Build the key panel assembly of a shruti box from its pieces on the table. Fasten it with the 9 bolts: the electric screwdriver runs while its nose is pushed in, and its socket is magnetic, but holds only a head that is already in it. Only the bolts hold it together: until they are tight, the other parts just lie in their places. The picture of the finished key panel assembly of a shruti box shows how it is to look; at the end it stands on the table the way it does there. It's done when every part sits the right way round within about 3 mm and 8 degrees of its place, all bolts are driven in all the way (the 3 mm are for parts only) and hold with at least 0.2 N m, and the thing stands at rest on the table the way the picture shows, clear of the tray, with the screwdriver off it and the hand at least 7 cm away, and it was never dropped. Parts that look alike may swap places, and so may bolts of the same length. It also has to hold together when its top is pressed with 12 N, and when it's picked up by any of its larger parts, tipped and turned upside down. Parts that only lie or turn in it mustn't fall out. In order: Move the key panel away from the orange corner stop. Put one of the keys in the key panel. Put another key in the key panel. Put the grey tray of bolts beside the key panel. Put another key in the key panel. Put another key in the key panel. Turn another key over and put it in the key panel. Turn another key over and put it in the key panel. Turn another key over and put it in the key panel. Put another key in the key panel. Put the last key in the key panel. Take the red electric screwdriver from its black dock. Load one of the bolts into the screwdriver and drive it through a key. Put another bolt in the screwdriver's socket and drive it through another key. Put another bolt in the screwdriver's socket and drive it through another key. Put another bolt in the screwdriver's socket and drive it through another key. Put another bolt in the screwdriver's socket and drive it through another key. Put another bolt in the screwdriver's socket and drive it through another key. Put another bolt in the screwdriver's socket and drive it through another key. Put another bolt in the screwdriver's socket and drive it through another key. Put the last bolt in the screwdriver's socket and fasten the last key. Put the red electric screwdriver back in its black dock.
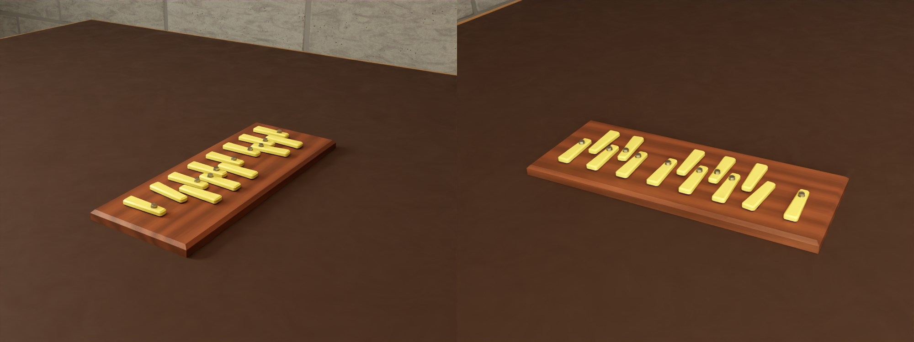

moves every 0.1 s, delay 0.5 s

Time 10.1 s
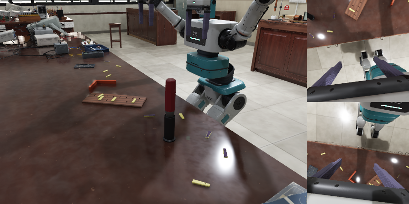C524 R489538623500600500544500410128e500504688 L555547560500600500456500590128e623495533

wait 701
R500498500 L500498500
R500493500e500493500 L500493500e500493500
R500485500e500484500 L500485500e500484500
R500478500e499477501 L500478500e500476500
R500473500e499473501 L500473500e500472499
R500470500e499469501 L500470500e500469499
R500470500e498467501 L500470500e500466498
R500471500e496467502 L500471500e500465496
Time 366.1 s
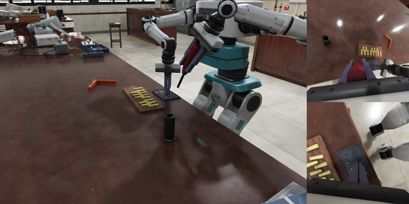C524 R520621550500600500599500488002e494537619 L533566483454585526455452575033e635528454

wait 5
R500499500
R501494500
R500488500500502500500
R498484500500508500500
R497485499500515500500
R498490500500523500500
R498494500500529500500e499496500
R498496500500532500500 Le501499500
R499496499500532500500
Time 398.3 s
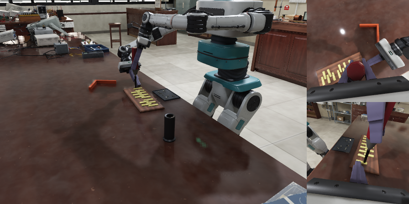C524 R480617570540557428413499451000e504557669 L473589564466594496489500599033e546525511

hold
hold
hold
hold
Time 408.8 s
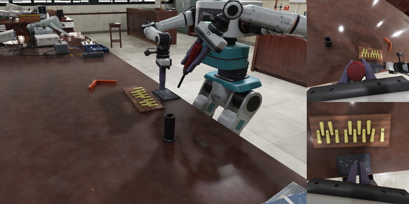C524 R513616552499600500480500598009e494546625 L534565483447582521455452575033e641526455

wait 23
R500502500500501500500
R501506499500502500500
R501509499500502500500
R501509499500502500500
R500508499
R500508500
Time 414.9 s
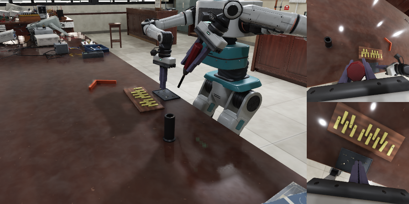C524 R513614551496600496432500573002e493542625 L534565483447582521455452575033e641526455

R501498500497469500500 L494500526
R501497500496470500500 L492500535
R501497499493472499500 L491500541e473499496
R501497498488476497500 L490500545
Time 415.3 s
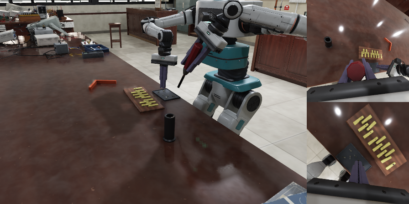C524 R514612551496600492408500540002e493539628 L534565483447582521455452575033e641526455

R502497497480483494500 L490501547
R501496497474489490500 L490503548e457500499
R501495498472491488500e513519557 L491502548
R501494499473491488500 L492502544
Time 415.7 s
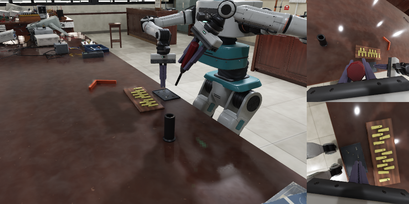C524 R514611551501599486401500489002e492538632 L531566493447583520455452575033e635526454

R501494499475491488500 L493503536
R500496500479493490500 L494507527
R499497500486495493500 L494509519
R500498500492497496500 L496511513
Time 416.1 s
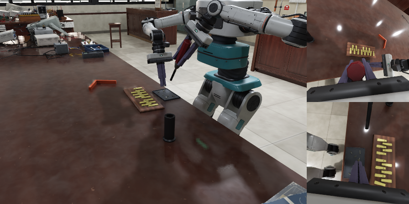C524 R514609550516591462408500462002e493543649 L527567513447582520455452575033e619526453

L497512508
L498509505
L499503502
L500500501
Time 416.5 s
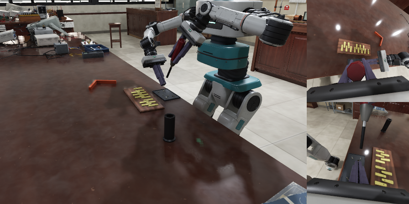C524 R515607549536568436413500451002e500551666 L523569530447582520455452575033e602526455

hold
hold
hold
hold
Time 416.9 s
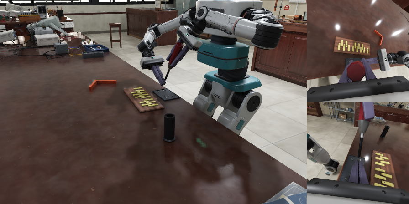C524 R514607549540562432414500449002e502553668 L521574534447582521455452575033e597529457

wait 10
L500501501
L499504502
L499505503
R500499500 L500503502
L500502501
hold
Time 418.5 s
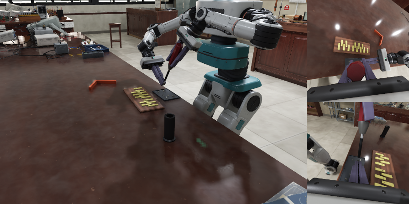C524 R515607549540562433414500448002e502553668 L521575534447582521455452575033e597529457

L500501500
L500501501
L500501501
hold
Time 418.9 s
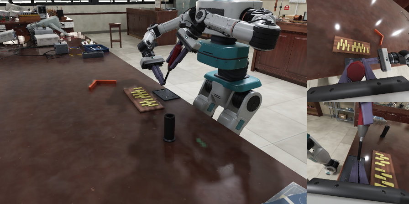C524 R515606549540562433414500448002e502553668 L521577535447582521455452575033e596530458

hold
hold
hold
hold
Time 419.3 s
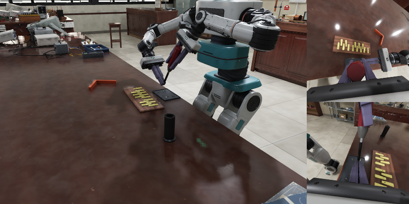C524 R515607549540562433414500448002e502553668 L521577535447582521455452575033e595531458

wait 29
L500501501
L499503501
L499504502
L499504502
L499504502
L499505502
L499504502
hold
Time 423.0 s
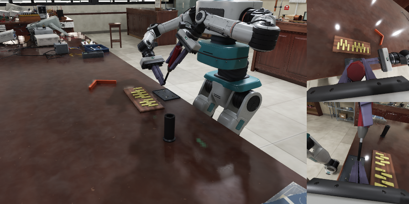C524 R514607550540562433414500448002e502553668 L521578535447582521455452575033e595531458

hold
hold
L500501501
L501499500
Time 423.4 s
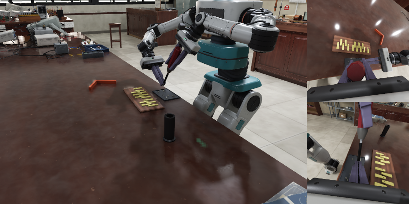C524 R514607550540563433414500449002e502553668 L520579536447582521455452575033e595532458

L501497500
L501497500
L500497500
L500498501
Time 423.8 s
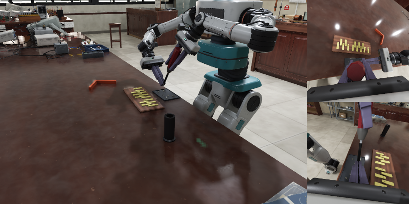C524 R514607550540563433414500449002e502553668 L520579536447582521455452575033e595532458

R500500500500500500500 L500499500500500500500
hold
hold
hold
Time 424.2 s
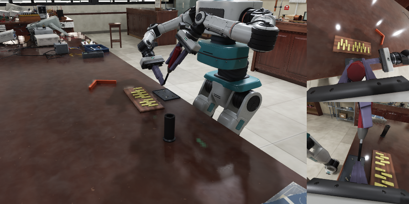C524 R514607550540562433414500448000e502553668 L521579535447583520454453576034e595531458

hold
hold
hold
hold
